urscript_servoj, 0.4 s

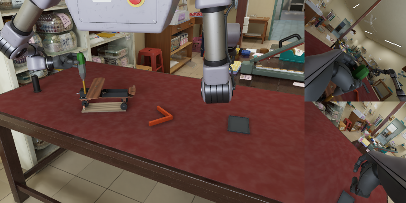R joints -2 8 121 6 -82 4, 450 -300 1002, 0 0 -100, 100 0 0, 5, tips 16 32 108, 22 60 110, 5 44 74, -11 40 66, -27 38 60. L joints 3 47 64 140 -88 -20, 385 372 1036, -26 -97 -5, -96 26 -7, 27, tips 15 -25 124, 22 -67 125, 5 -67 125, -13 -67 122, -31 -62 110. Torso joints 593. Base. Camera -733 -234 1391, 88 20 -43, 21 -98 -1
servoj([-0.0367, 0.1380, 2.1110, 0.1096, -1.4269, 0.0698]) # right
rq_move(242) # right
set_thumb([0.016, 0.032, 0.108]) # right
set_index([0.022, 0.060, 0.110]) # right
set_middle([0.005, 0.044, 0.074]) # right
set_ring([-0.011, 0.040, 0.066]) # right
set_little([-0.027, 0.038, 0.060]) # right
servoj([0.0462, 0.8223, 1.1169, 2.4466, -1.5276, -0.3489]) # left
rq_move(183) # left
set_thumb([0.015, -0.025, 0.124]) # left
set_index([0.022, -0.067, 0.125]) # left
set_middle([0.005, -0.067, 0.125]) # left
set_ring([-0.013, -0.067, 0.122]) # left
set_little([-0.031, -0.062, 0.110]) # left
set_torso([0.593])
set_base([0.000, 0.000, 0.0000])

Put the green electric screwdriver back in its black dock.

servoj([-0.0359, 0.1374, 2.1102, 0.1093, -1.4266, 0.0694]) # right
set_middle([0.005, 0.044, 0.073]) # right
set_ring([-0.011, 0.040, 0.065]) # right
servoj([0.0470, 0.8230, 1.1173, 2.4471, -1.5277, -0.3476]) # left
rq_move(222) # left
set_thumb([0.021, -0.057, 0.112]) # left
set_index([0.021, -0.048, 0.119]) # left
set_middle([0.005, -0.057, 0.122]) # left
set_ring([-0.015, -0.064, 0.120]) # left
set_little([-0.032, -0.062, 0.110]) # left
set_base([0.000, 0.000, 0.0003])
